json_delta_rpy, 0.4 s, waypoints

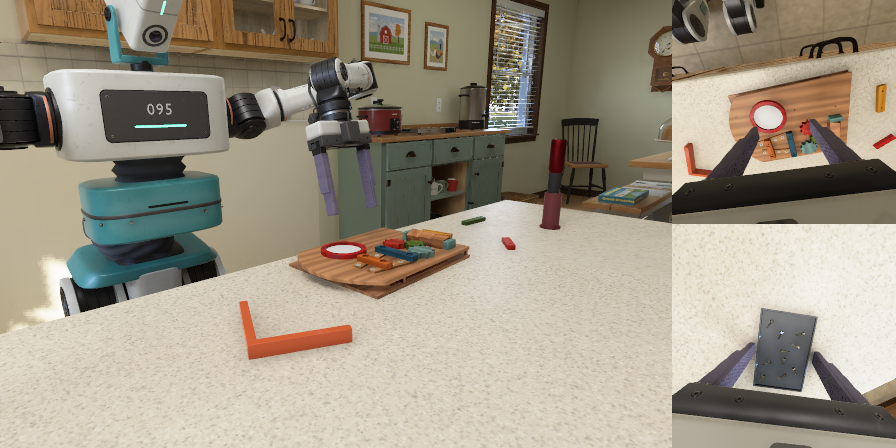R 570 -512 14, 0 0 -100, 77 -63 0, 107. L 416 265 109, 26 0 -97, 0 100 0, 94. Base. Camera 1036 -296 283, -74 62 -25, 64 76 -2

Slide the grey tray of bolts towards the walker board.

{"right": {"position": {"x": -0.2, "y": 0.2, "z": -4.0}, "rotation": {"roll": -0.1, "pitch": 0.0, "yaw": 0.0}, "grip": 0.79}, "left": {"rotation": {"roll": 0.0, "pitch": 0.1, "yaw": 0.8}}}
